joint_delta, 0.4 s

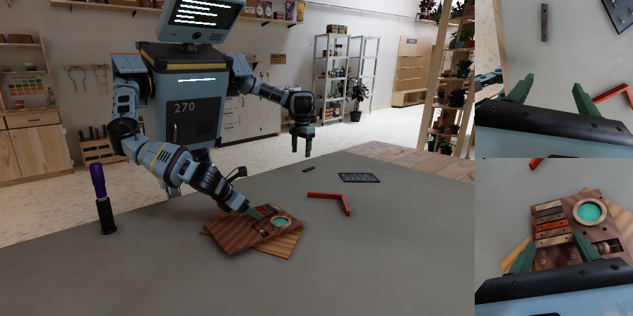R joints 82 22 -81 56 -66 51 -73, 597 -58 42, 5 71 -70, 100 -7 0, 71. L joints 61 60 -46 113 68 -97 128, 427 341 122, 0 0 -100, 100 -8 0, 74. Torso joints 456. Base. Camera 1213 -500 472, -80 51 -31, 55 83 -3

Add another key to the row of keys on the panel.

R496495501490501500492489 B500500500
